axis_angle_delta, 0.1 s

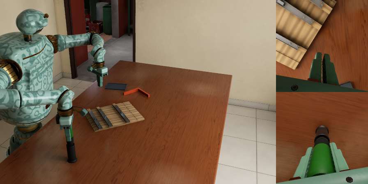R 425 -327 141, 2 1 -100, 27 -96 0, 34. L 410 209 155, 0 0 -100, -82 57 0, 4. Base. Camera 936 -1373 937, -16 88 -45, 98 18 1

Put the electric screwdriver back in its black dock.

right position: 0.0 0.1 -0.1; rotation: 0.72 -0.68 -0.12 0.1; gripper: 0.0
left position: 0.1 0.0 0.0; gripper: 0.7
base: 0.0 0.0 0.0
